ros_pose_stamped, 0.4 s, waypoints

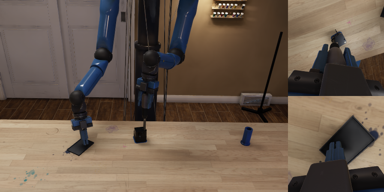R 553 -323 21, 34 16 -93, 41 -91 -1, 3. L 515 -31 220, 19 -12 -97, -49 -87 1, 37. Base. Camera 1633 -74 877, -88 3 -48, 2 100 3
right_pose: {position: {x: 0.5531, y: -0.3228, z: 0.0210}, orientation: {x: -0.960, y: -0.205, z: -0.188, w: 0.043}}
right_gripper: {position: 0.0027}
left_pose: {position: {x: 0.5146, y: -0.0310, z: 0.2197}, orientation: {x: 0.961, y: -0.252, z: 0.108, w: 0.032}}
left_gripper: {position: 0.0374}
base: {forward: 0.0000, left: 0.0000, turn_left: 0.000}

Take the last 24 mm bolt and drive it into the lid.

right_pose: {position: {x: 0.5540, y: -0.3227, z: 0.0181}, orientation: {x: -0.959, y: -0.205, z: -0.188, w: 0.043}}
right_gripper: {position: 0.0177}
left_pose: {position: {x: 0.5147, y: -0.0309, z: 0.2134}, orientation: {x: 0.961, y: -0.253, z: 0.107, w: 0.033}}
left_gripper: {position: 0.0000}
